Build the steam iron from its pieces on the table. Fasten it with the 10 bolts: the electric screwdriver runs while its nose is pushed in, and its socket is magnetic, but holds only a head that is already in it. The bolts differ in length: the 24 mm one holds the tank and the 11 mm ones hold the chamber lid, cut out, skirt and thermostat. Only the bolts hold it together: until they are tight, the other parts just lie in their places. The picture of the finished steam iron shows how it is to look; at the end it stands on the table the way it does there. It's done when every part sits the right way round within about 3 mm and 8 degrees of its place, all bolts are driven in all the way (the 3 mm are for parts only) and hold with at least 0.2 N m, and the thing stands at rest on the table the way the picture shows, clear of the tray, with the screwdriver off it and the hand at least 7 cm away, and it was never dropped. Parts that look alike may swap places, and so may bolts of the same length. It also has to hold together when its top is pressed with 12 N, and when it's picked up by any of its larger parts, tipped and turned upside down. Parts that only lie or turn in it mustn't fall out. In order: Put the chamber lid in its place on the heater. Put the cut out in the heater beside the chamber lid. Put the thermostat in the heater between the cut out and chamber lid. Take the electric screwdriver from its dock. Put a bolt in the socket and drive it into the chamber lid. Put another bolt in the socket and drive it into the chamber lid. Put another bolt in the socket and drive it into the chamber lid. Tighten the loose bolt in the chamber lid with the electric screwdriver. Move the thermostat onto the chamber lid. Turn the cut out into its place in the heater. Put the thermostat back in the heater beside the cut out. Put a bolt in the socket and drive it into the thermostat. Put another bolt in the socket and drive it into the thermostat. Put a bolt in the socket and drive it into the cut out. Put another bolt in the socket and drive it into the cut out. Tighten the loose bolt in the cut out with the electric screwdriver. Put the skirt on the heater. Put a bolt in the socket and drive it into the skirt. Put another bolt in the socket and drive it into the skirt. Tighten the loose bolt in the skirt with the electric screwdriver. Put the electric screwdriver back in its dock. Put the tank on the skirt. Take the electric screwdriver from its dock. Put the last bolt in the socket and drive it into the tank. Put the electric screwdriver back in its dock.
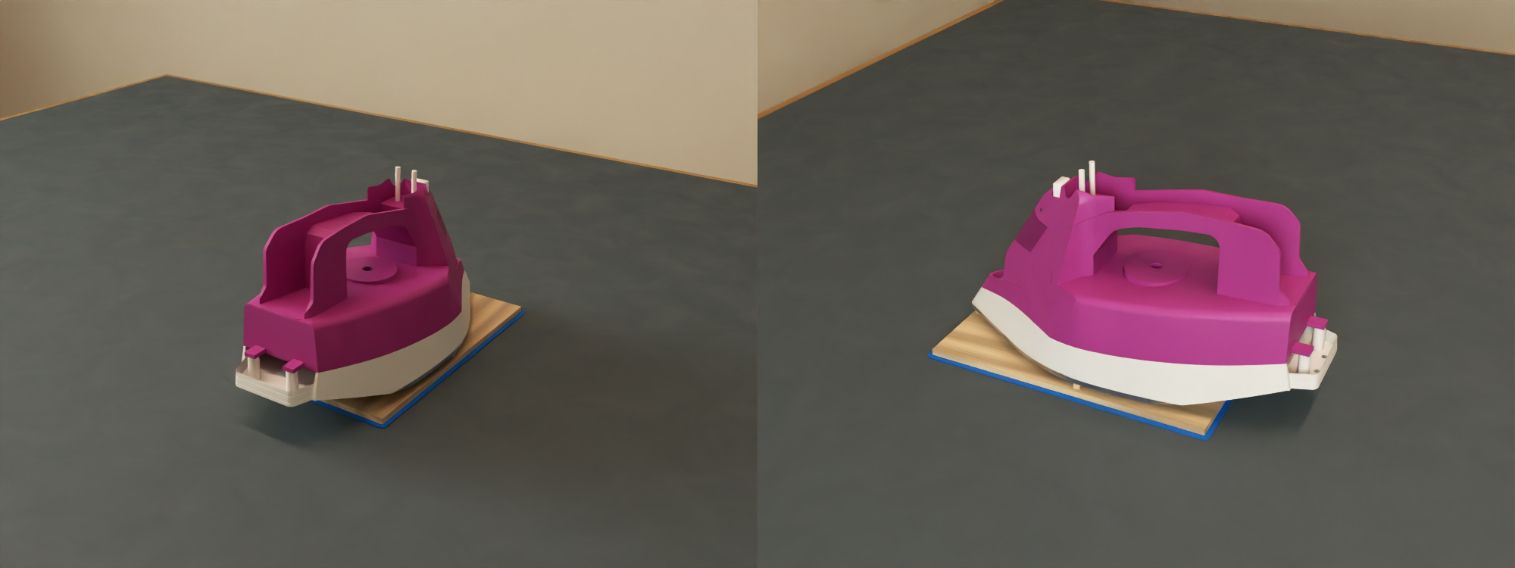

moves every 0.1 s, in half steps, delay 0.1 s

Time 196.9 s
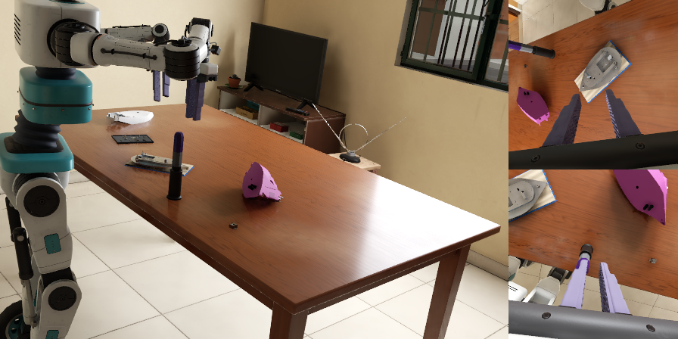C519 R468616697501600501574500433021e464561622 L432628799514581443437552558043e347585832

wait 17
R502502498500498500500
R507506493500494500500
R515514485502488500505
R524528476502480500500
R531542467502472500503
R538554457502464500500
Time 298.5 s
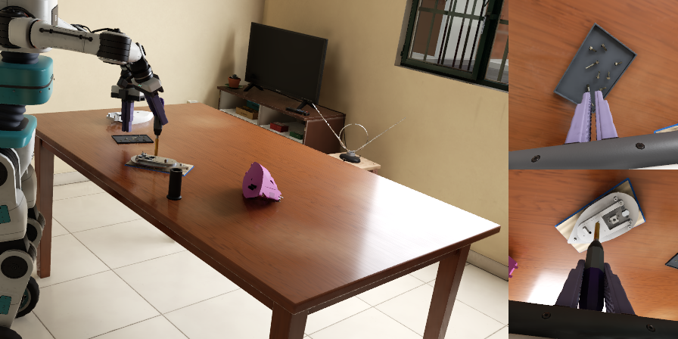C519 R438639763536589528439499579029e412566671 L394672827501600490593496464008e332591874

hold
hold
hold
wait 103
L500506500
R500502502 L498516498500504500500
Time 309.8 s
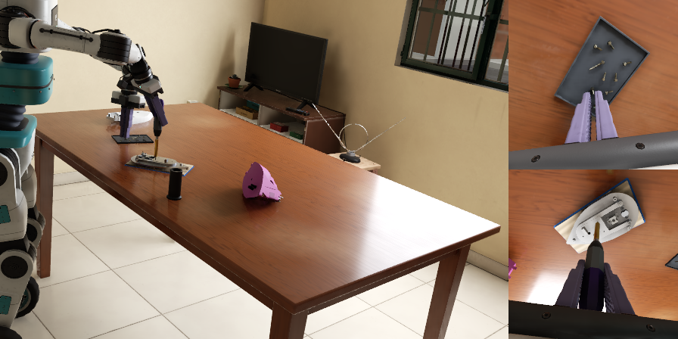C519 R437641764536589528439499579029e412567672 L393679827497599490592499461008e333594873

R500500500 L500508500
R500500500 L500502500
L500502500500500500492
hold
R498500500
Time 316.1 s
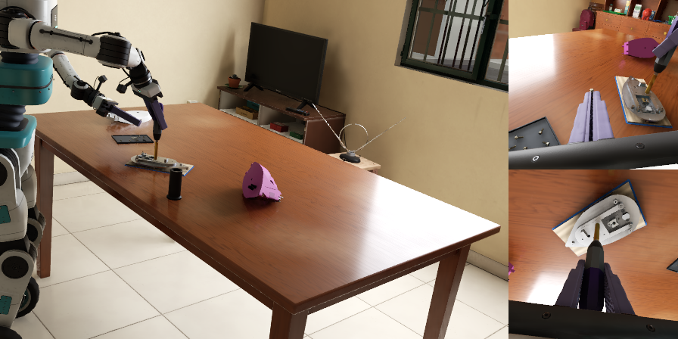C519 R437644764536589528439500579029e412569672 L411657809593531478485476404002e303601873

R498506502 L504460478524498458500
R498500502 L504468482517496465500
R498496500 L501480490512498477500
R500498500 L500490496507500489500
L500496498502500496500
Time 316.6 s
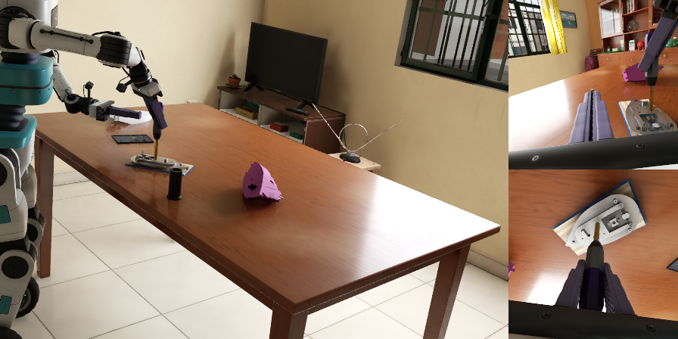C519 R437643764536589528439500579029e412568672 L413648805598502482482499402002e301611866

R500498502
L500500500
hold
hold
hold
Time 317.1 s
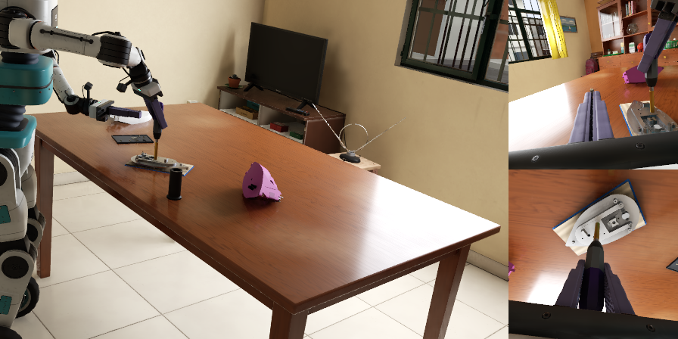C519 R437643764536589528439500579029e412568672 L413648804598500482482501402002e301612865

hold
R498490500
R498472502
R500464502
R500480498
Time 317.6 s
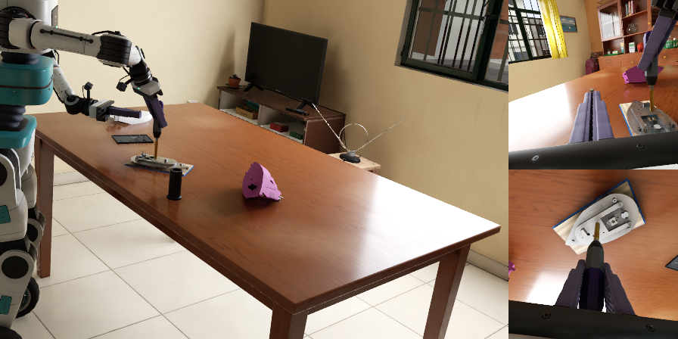C519 R437641764536589529439499579029e412567672 L413648804598500482482501402002e301612865

hold
hold
hold
hold
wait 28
R498494502
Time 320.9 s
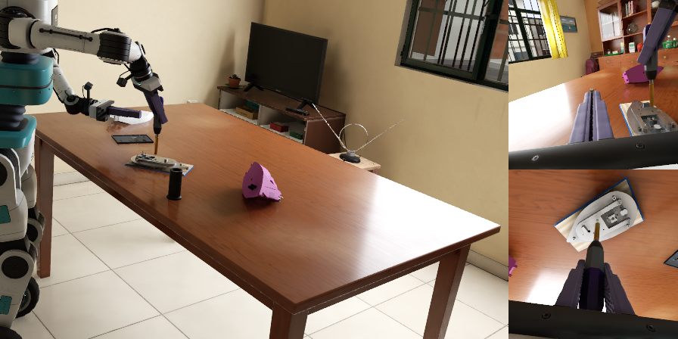C519 R437638764536589529439499579029e412566671 L413648804598500482482501402002e301612865

R495488508
R490480517500498500500
R484470527
R476462540500498502500
R469456552500496502500
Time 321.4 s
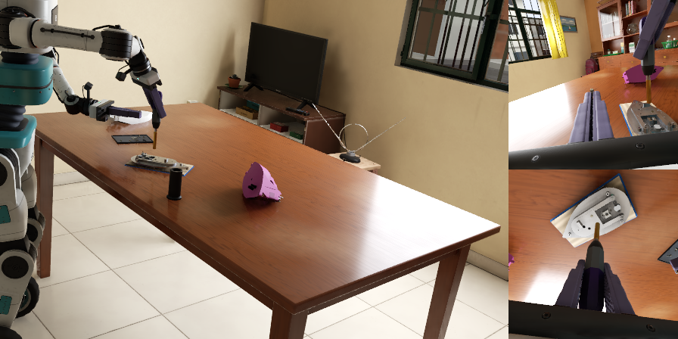C519 R434633768535589529438499579029e412564674 L413648804598500482482501402002e301612865

R467452561
R462448569500498500500
R460444571
R458446571
R460448571502500500500
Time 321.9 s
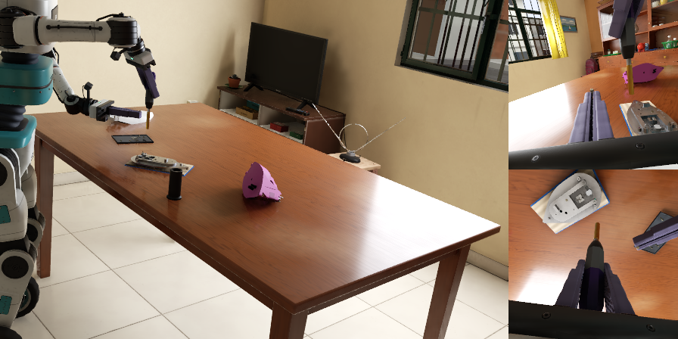C519 R425620786534590529437499577029e413557691 L413648804598500482482501402002e301612865

R462448569
R464452563502502498500
R469458556
R474468544500502498500
R481476532500502498500
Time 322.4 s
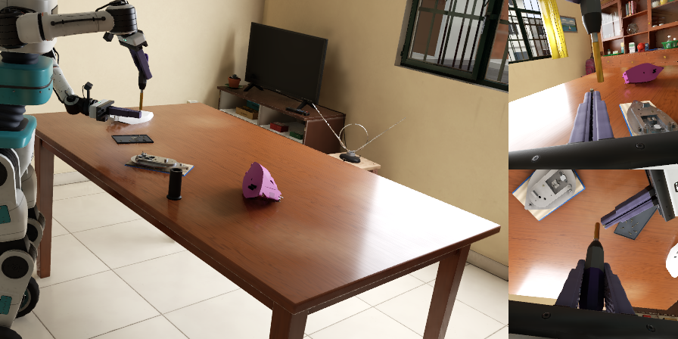C519 R415608803535589529438499578029e408550710 L413648804598500482482501402002e301612865

R488486519
hold
hold
hold
hold
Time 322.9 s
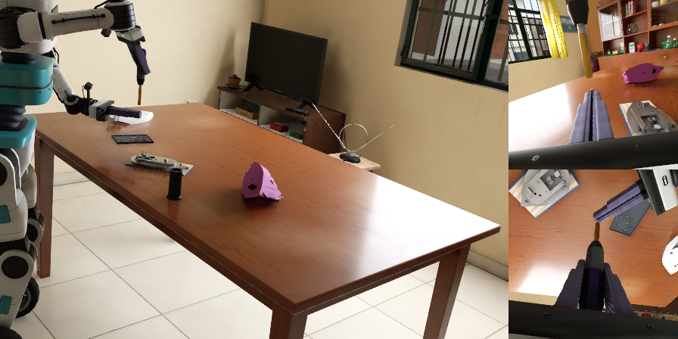C519 R413606807535589529438499579029e406548715 L413648804598500482482501402002e301612865

hold
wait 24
L500496500500500500509
L500488500
L500482500
L500480500
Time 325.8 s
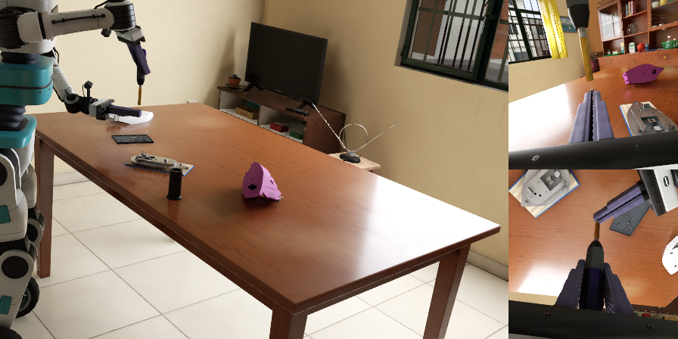C519 R413606807535589529438499579029e406548715 L413646804598500482482501402002e301611866

L500480500500500500509
L500480500
L500484500
L500486500
L498488500
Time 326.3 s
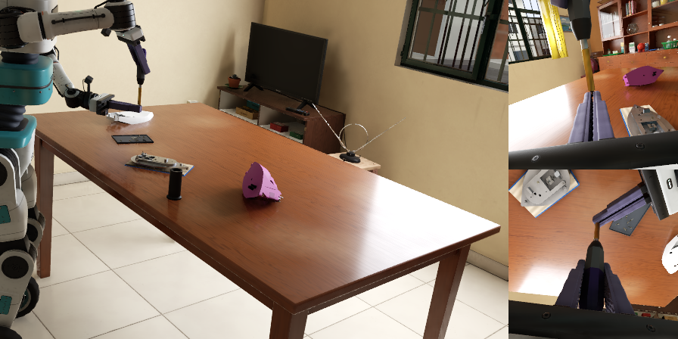C519 R413605807535589529438499579029e406548715 L413642805598501482482501402003e301609867

L498492500500500496509
L498494500
L498494500
hold
hold
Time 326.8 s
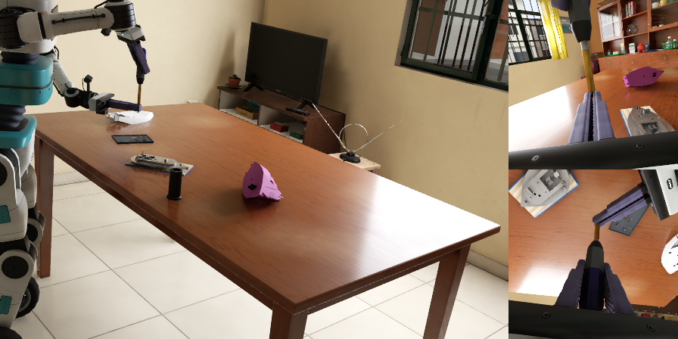C519 R413605807535589529438499579029e406548715 L412641805598501482482501402003e300608868

hold
hold
hold
hold
hold
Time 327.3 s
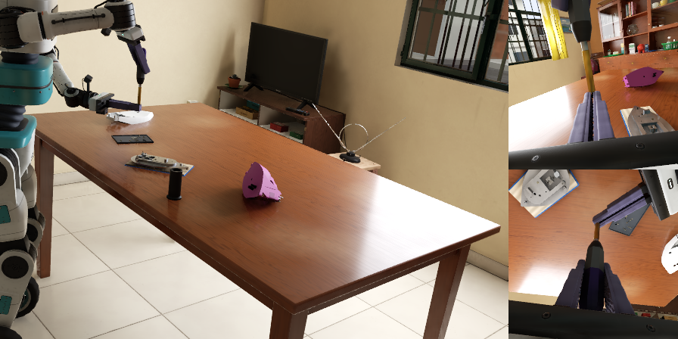C519 R413605807535589529438499579029e406548715 L412641805598501482482501402003e300608868

L498496500498500498490
L498494500
L500492502
L502486502
L502486502500500498500
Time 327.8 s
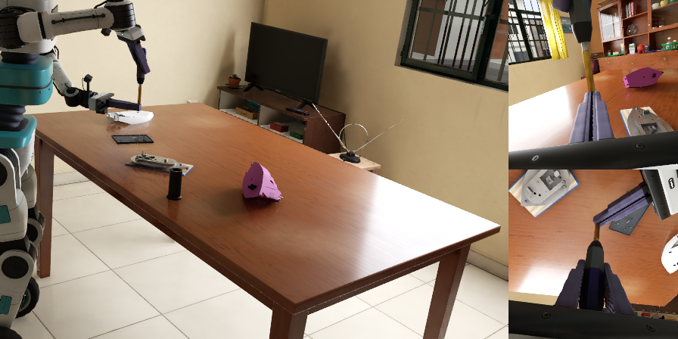C519 R413605807535589529438499579029e406548715 L412641805598501482482500402002e300608868

L500488502
hold
hold
L500496500
L498496500
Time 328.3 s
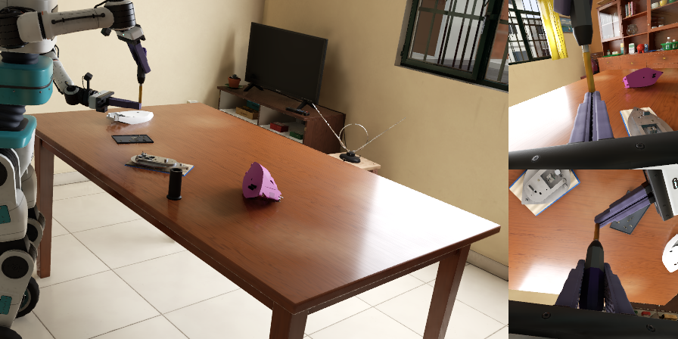C519 R413604807536588529438499579029e406548714 L412639805598501482482501402002e300607869

L498500500
L498506498
L496508498
L496506498
hold
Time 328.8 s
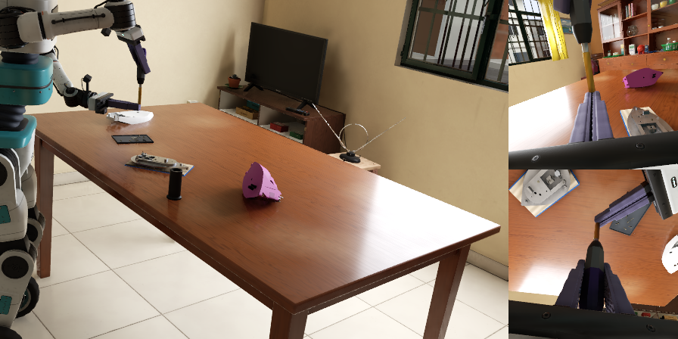C519 R413605807535589529438499579029e406548715 L411641805598500482482501402001e300608868

hold
hold
hold
L500498500
hold
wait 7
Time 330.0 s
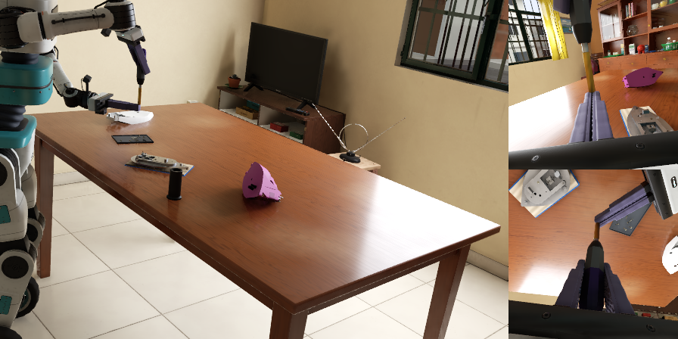C519 R413605807535589529438499579029e406548715 L411641805598500482482501402001e300608868

hold
L500498500500500500514
L500498500500500500510
hold
hold
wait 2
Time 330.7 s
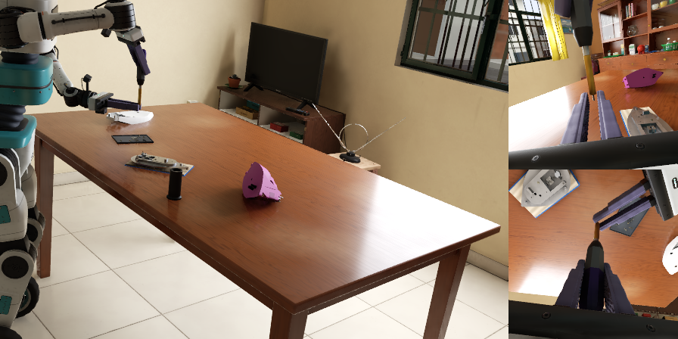C519 R413606807535589529438499579029e406548715 L411641805598500482482501402011e300608868

R500498500 L498504500500500500497
hold
L500502500500500500495
hold
L498502500500500500515
hold
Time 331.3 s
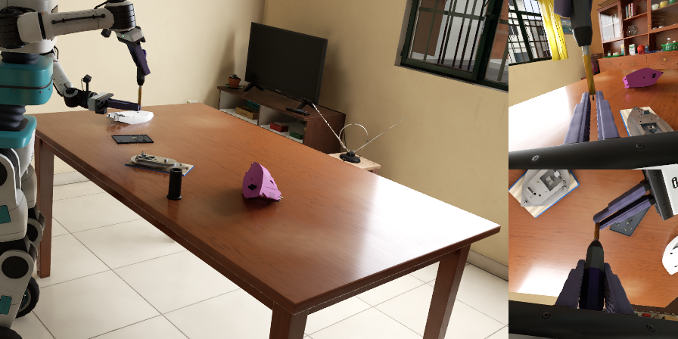C519 R413606807535589529438499579029e406548715 L411641805598500482482501402010e300608868

hold
L500500500500500500497
hold
R498498500
hold
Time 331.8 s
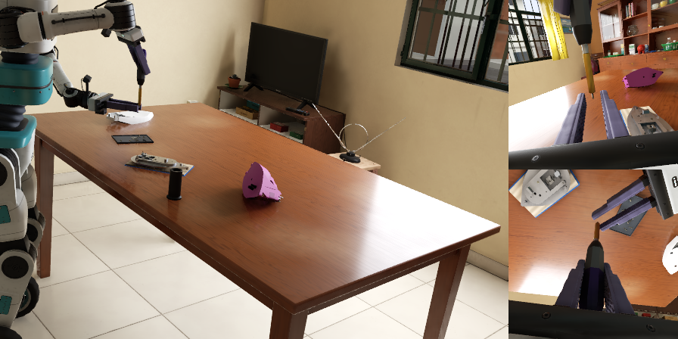C519 R413606807535589529438499579029e406548715 L411641805598500482482501402025e300608868

hold
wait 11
R500496500 L498500500
R500490498 L494502499
R500484500 L488504501
R500480500 L482506502
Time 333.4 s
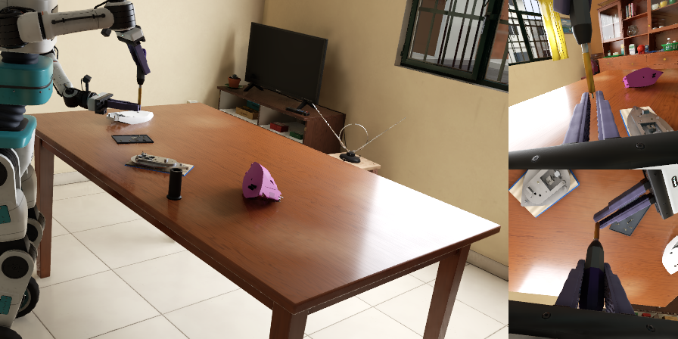C519 R413605807535589529438499579029e406548715 L411641805598500482482500402011e300608868

R500480500500500502500 L484508505496500502500
R507490493502500504500 L506510505490502503500
R516506481505498508500 L532512503481502506503
R527524466509494517500 L558514505473498512500
R538534453512494521500 L571516510464494519500
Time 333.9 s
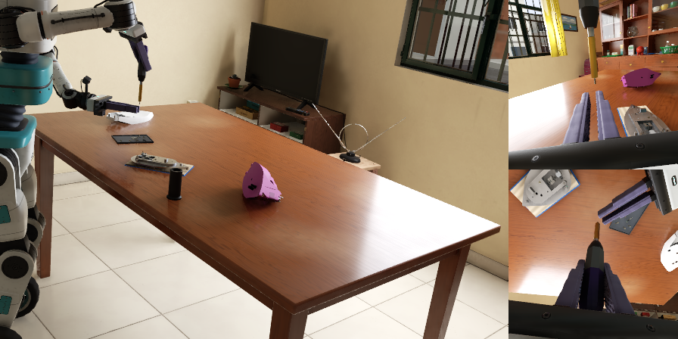C519 R415603805532590531438496578029e407548711 L411644806598501481481492402011e300608868

R547542446512494521500 L567520516460490525500
R551546444510494521500 L555524519457486530495
R553546442509494517500 L538524523459484535500e532496505
R555546441505498510500 L524524526461482537500
R555548439500500502500 L511526531463480537500
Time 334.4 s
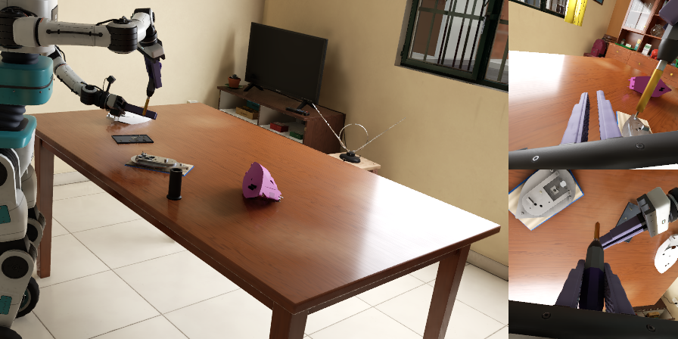C519 R428614791513590542436476573029e413562689 L427649810597519488498454411008e308612866

R558548437497502494500 L503530532465480539500
R560546435493504485500 L497532536464478543500
R560546433488506479500 L491532535464474545500
R557548439486508477500 L487532535464472547500
R553548448486508477500 L483532535466472549500
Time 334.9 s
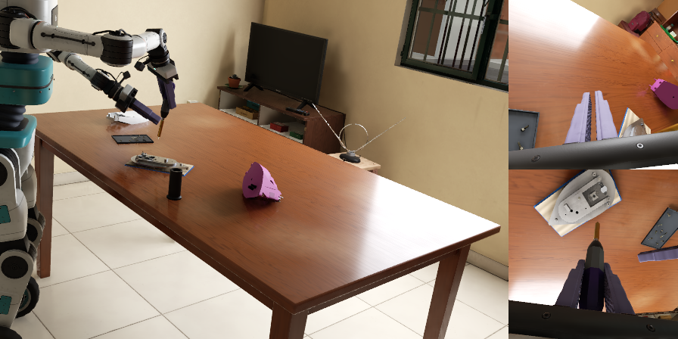C519 R444628773522590537436484575029e412568675 L428657818585552495536434434008e315605871

R535544463490506481500 L477532538467470551500
R518534479493504489500 L472532540469468552500
R507520493 L468530541471466554500
R502512498 L464530541473464556500
L463528539477464556500
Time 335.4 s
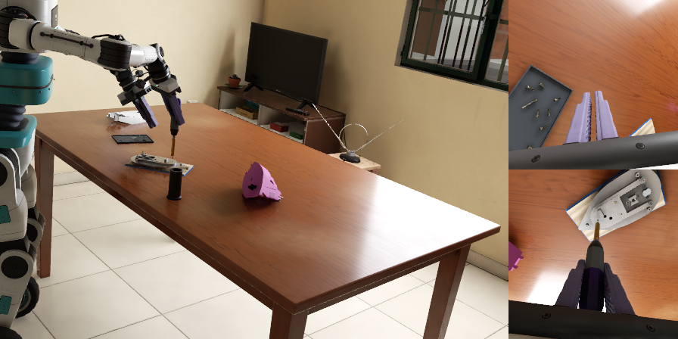C519 R452638765535589528439499579029e412571673 L422665829554584496580448471008e324598874

R500500500 L463528535481464555500
L465524533486466551500
L470518527490472543500
L478512518493480532500
L485508513496488520500
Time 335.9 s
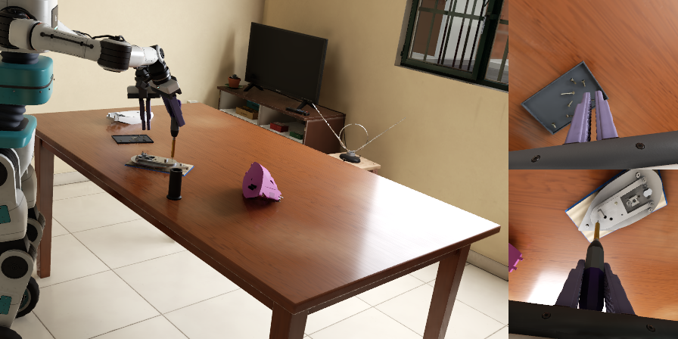C519 R452639765535589528439499579029e412571673 L413672839510599491599490505008e335598870

L492504505499494508500
L498500502
L500500500500500500500
hold
hold
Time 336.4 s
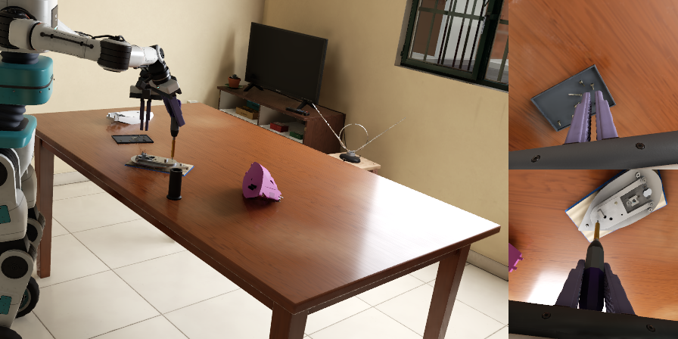C519 R452639765535589528439499579029e412571673 L411673840502599490599499511008e338599869

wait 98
L500502500
R500500500 L500512500
R500504502 L500522498
R498506502 L498530496
R498506502 L498532498
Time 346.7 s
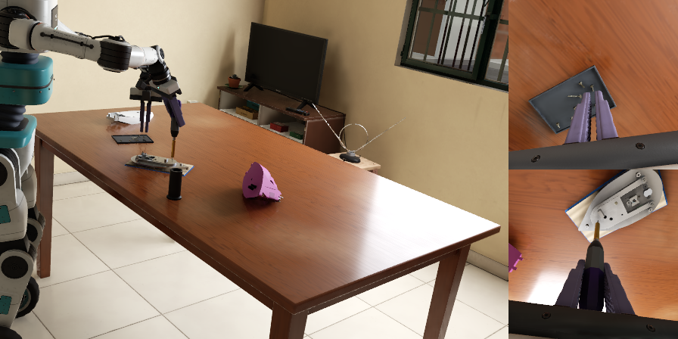C519 R452640765535589528439499579029e412571673 L411675840502599489599499511008e338600868

L498526500
R500500500 L500518500
L500510498
L500504498
R500500498 L500502500
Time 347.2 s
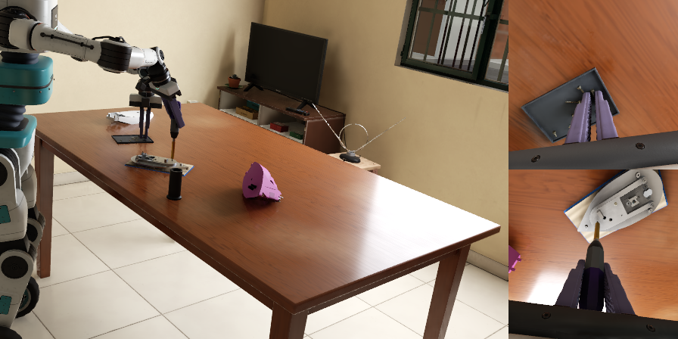C519 R452641765535589528439499579029e412572674 L411681840502599489599499511008e338602867

L500502500500500500492
hold
R500500500
hold
hold
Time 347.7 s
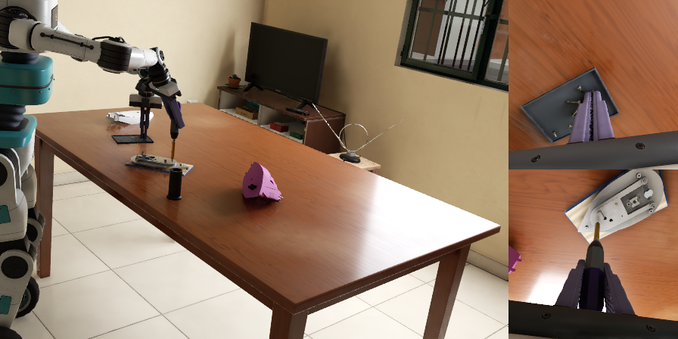C519 R452641765535589528439499579029e412572674 L411681840502599490599499511002e338602867

R500500500
hold
R500502500
hold
hold
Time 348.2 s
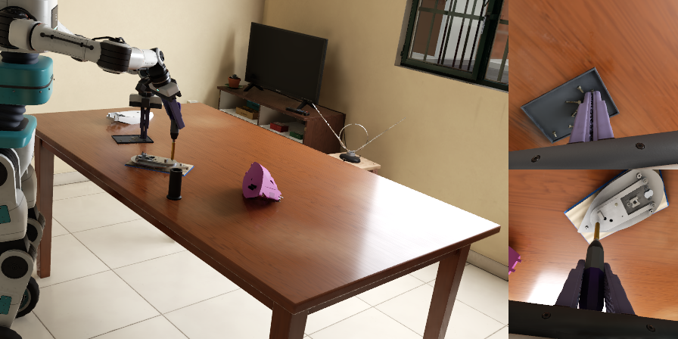C519 R452642765535589528439499579029e412572674 L411681840502599490599499511002e338602867

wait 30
L500500500
R500502502 L500492500
R500506500 L500482498500500498500
R500510500 L503472492501504492500
R500514498 L505466484503508486500
R500516498 L511468471506516474500
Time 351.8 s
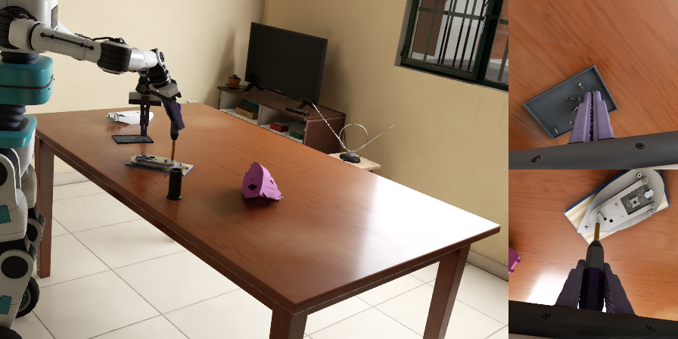C519 R452643765535589528439499579029e412573674 L411678839504599490599497510002e337601868

R500514498 L514472455509522463500
L515474445516528455500
L517474441520532450500
R499526492 L517476443526536450500
R502508496 L513476443530536452500
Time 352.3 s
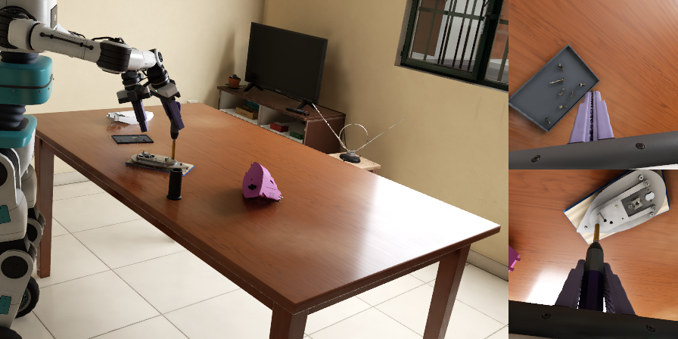C519 R452644765536589528439499579029e412573674 L414670827538592497591462486002e327600872

L508474449534536453500
L508474455538538455500
L507474460540536457500
L505474466542534459500
L503472470544536460500
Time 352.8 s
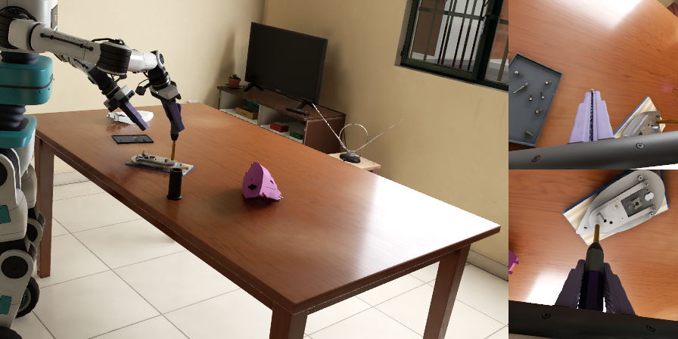C519 R452644765535589529439498579029e411573674 L416663814573568504557442442002e321605870

L502470474546536458500
R502510496 L498470478548536456500
L494470481548534456500
L491468483548532456500
R500510496 L489466487548528458500e488492505
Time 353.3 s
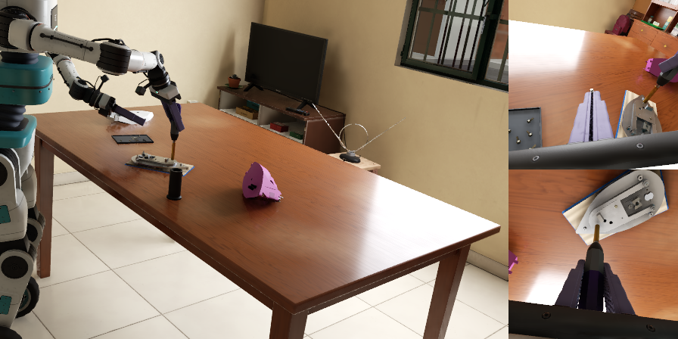C519 R452644765535589529438498579029e411574674 L415655807594533497511461409002e314608869

L487468489544524460500
R501506494 L489472491535520465500
L491484493524514474500
L494488497514508483500
L498494498507502493500
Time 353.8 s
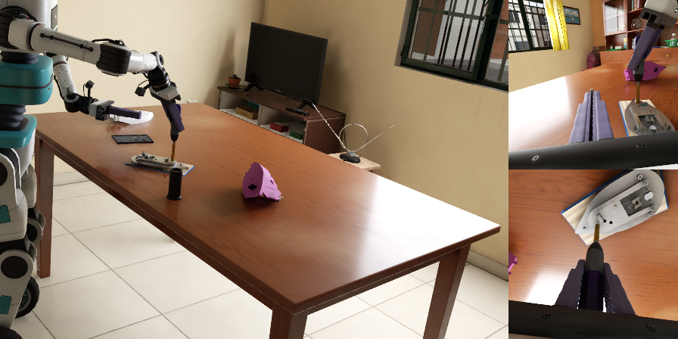C519 R452644765535589530439498579029e411574673 L412648804599503484484497401002e311607870

R501508494 L500498500502500498500
hold
hold
hold
hold
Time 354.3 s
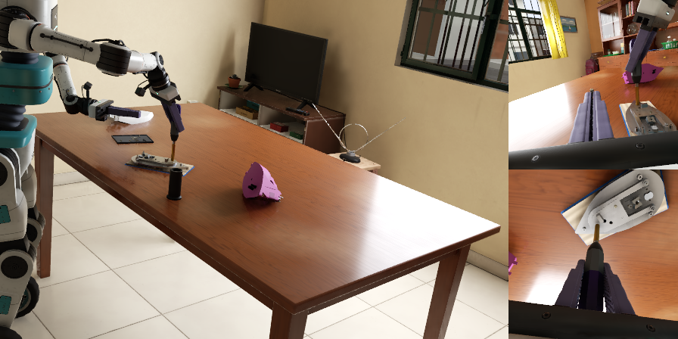C519 R452645765535589530439498579029e411574673 L412647804598500482482500402002e311607870

hold
hold
hold
R501508494
hold
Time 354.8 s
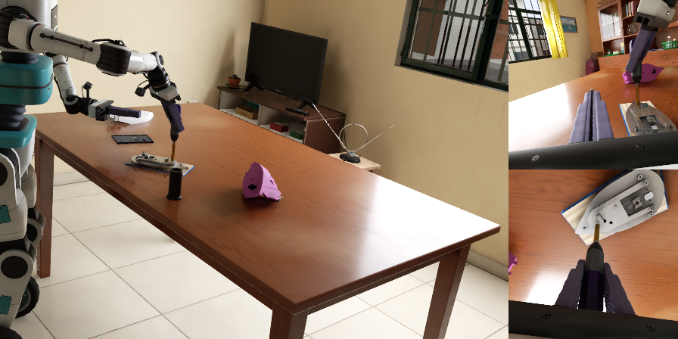C519 R452645765535589530439498579029e411574673 L412647804598500482482500402002e311607870

R503508494
hold
hold
R501510494
hold
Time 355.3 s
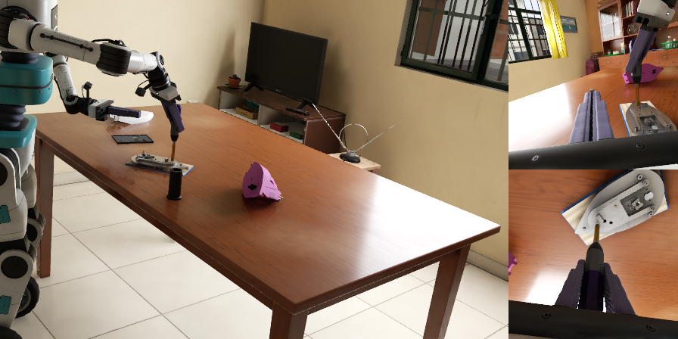C519 R452645765535589530439497579029e411574673 L412647804598500482482500402002e311607870

hold
hold
hold
hold
hold
